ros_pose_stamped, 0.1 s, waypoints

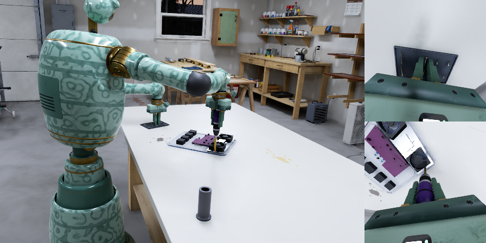R 421 -449 151, 0 0 -100, -7 -100 0, 32. L 520 49 15, 0 0 -100, -97 25 0, 11. Base. Camera -716 -1223 557, 72 63 -28, 66 -75 4
right_pose: {position: {x: 0.4206, y: -0.4493, z: 0.1505}, orientation: {x: -0.999, y: 0.033, z: 0.001, w: 0.002}}
right_gripper: {position: 0.0321}
left_pose: {position: {x: 0.5198, y: 0.0494, z: 0.0151}, orientation: {x: -0.611, y: 0.792, z: -0.003, w: 0.000}}
left_gripper: {position: 0.0110}
base: {forward: 0.0000, left: 0.0000, turn_left: 0.000}

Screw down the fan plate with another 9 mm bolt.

right_pose: {position: {x: 0.4200, y: -0.4486, z: 0.1460}, orientation: {x: -0.999, y: 0.033, z: 0.003, w: 0.004}}
right_gripper: {position: 0.0001}
left_pose: {position: {x: 0.5198, y: 0.0494, z: 0.0146}, orientation: {x: -0.607, y: 0.794, z: -0.003, w: 0.000}}
left_gripper: {position: 0.0111}
base: {forward: -0.0001, left: -0.0002, turn_left: -0.001}
